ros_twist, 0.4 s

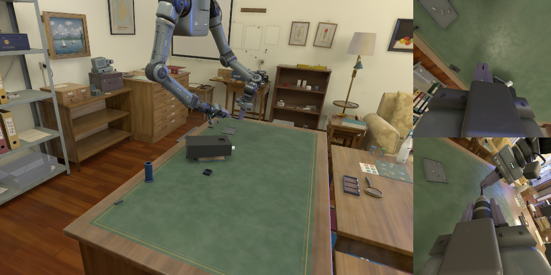R 251 72 235, 52 77 -37, 68 -12 72, 37. L 331 187 192, -19 -4 -98, 80 -59 -13, 2. Base. Camera 742 -1447 750, -34 85 -40, 92 39 5

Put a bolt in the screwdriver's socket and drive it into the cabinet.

right_twist: {linear: {x: -0.002, y: -0.001, z: 0.000}, angular: {x: -0.46, y: -0.68, z: 0.32}}
right_gripper: {position: 0.027}
left_twist: {linear: {x: 0.000, y: -0.002, z: -0.003}, angular: {x: 0.00, y: 0.00, z: 0.00}}
left_gripper: {position: 0.000}
cmd_vel: {linear: {x: 0.000, y: 0.000}, angular: {z: 0.000}}
